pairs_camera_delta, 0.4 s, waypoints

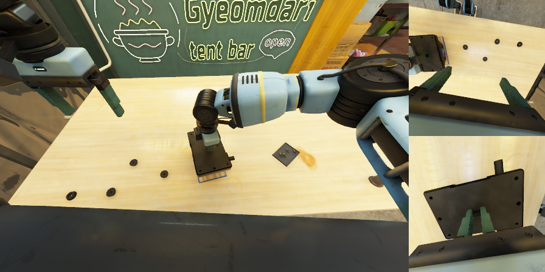R 14 40 541, 3 58 81, 26 78 -57, 17. L -256 -60 312, 0 60 80, -100 -3 2, 110. Base. Camera 577, 0 -60 -80

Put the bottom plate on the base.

R: position x=-1 y=+3 z=+1 rotation rx=-0.7 ry=-1.3 rz=+1.0 grip=-17 | L: position x=+0 y=+0 z=+0 rotation rx=-0.3 ry=+0.1 rz=+0.0 | base forward=+0 left=+0 turn_left=+0.0
